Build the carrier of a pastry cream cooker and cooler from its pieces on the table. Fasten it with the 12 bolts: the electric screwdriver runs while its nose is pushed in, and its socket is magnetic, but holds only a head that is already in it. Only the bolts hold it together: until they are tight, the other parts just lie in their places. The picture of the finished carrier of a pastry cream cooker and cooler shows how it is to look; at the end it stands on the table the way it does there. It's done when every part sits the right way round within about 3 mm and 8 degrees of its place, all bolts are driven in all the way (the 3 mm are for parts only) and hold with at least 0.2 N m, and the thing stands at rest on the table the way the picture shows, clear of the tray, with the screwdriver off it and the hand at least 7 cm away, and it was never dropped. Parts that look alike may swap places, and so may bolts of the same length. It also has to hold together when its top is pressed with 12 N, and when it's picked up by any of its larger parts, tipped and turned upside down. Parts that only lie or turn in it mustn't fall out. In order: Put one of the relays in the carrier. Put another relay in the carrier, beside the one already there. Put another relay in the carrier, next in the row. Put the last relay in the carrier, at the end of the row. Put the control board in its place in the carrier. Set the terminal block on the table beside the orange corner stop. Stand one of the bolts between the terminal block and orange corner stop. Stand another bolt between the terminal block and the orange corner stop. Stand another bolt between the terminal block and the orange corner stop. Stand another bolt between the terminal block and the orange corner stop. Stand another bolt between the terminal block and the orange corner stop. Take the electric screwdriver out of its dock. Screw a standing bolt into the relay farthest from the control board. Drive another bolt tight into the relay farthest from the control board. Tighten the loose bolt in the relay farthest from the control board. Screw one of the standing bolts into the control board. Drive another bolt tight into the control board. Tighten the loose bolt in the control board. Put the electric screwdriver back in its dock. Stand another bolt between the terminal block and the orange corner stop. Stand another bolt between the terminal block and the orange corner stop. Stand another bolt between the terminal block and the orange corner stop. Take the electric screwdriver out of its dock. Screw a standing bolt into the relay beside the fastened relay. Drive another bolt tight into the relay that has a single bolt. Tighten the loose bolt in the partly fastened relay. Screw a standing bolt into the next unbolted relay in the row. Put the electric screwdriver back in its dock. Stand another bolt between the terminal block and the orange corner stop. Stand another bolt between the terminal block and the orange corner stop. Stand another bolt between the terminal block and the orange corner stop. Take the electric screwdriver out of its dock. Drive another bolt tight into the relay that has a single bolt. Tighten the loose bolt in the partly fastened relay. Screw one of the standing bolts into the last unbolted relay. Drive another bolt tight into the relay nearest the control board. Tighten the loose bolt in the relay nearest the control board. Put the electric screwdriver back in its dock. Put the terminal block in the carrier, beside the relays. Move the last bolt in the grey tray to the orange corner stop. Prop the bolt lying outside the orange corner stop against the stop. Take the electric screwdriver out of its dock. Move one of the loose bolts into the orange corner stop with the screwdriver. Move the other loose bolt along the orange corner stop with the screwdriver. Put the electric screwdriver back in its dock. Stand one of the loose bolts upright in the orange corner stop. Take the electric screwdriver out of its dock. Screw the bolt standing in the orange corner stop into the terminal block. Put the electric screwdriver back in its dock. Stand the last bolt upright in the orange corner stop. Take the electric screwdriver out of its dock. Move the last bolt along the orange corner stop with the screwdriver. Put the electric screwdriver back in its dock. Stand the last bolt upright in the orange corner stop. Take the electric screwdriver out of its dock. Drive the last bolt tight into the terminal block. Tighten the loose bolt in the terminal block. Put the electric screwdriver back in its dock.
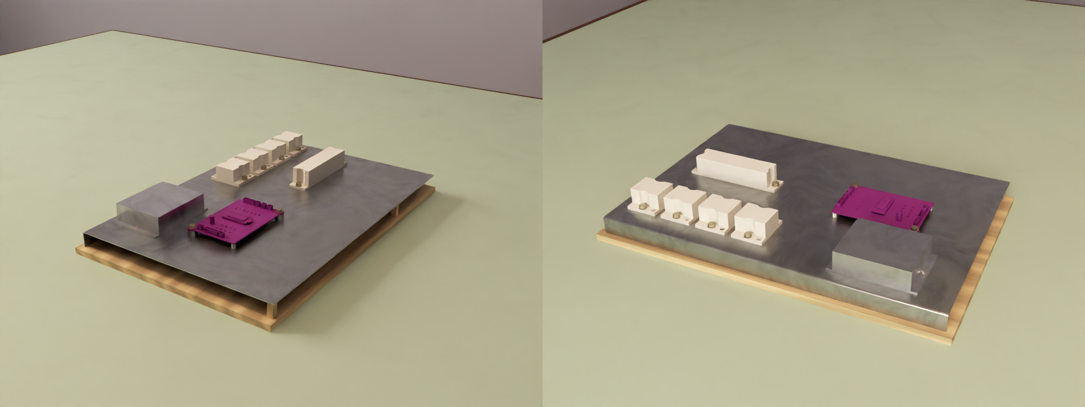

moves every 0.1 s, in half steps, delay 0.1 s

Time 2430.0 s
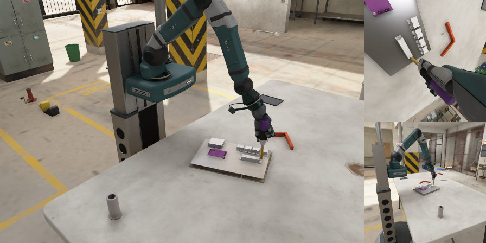C527 R583654508526552419553563557000t573592579i522552586m505544573e523527553

hold
hold
hold
hold
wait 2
